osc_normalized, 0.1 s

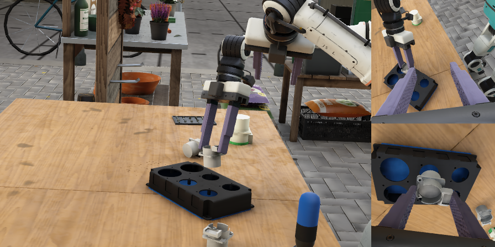R 572 36 886, 18 34 -92, -61 78 17, 61. L 467 233 1116, -12 -76 -64, -98 21 -6, 63. Base. Camera 690 1506 1363, -3 -96 -27, -100 1 6

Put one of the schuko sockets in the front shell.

[0.004, 0.004, -0.031, -0.003, -0.002, -0.006, 0.20, 0.009, 0.138, -0.020, 0.089, -0.061, -0.012, 0.01, 0.000, 0.000, 0.000]
